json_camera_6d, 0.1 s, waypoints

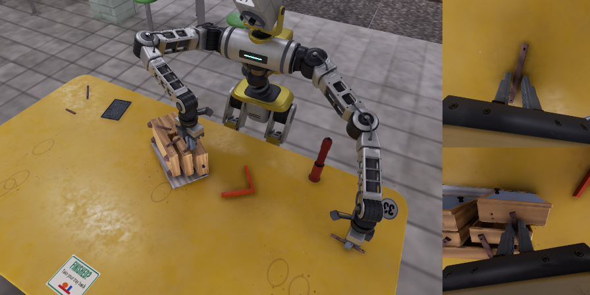R -117 -9 1184, 0 68 73, 70 52 -49, 9. L 444 329 1054, 1 68 73, 55 -61 56, 20. Base. Camera 1008, 0 -68 -73
{"right": {"position": [-0.117, -0.009, 1.184], "rotation": [0.714, -0.509, 0.480, 0.700, 0.522, -0.488], "gripper": 0.009}, "left": {"position": [0.444, 0.329, 1.054], "rotation": [-0.834, -0.402, 0.379, 0.552, -0.614, 0.564], "gripper": 0.020}, "base": [0.000, 0.000, 0.000]}

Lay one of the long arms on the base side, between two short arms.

{"right": {"position": [-0.117, -0.009, 1.185], "rotation": [0.715, -0.511, 0.478, 0.700, 0.515, -0.496], "gripper": 0.000}, "left": {"position": [0.445, 0.329, 1.055], "rotation": [-0.834, -0.400, 0.380, 0.552, -0.614, 0.564], "gripper": 0.020}, "base": [0.000, 0.000, 0.000]}
